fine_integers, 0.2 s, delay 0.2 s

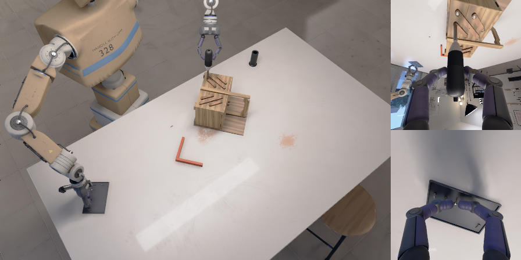R 328 -577 774, 10 -9 -99, -73 68 -13, 7, tips 0 -12 130, 0 11 130. L 482 188 1078, 31 -55 -78, 86 50 -1, 28, tips 0 22 145, 0 -23 146. Base. Camera 996 -780 2135, -28 47 -84, 85 52 0
32846,-57703,77399,-12308,28255,-1847,687,0,-1208,12970,0,1139,13011,48151,18783,107837,12481,21880,-4604,2781,0,2165,14523,0,-2276,14623,0,0,0

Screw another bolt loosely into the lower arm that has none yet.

32841,-57703,77413,-12306,28252,-1851,730,0,-1234,12954,0,1163,13025,48089,18890,108088,12499,21955,-4602,1295,0,-543,13318,0,1750,12512,-2,-8,0
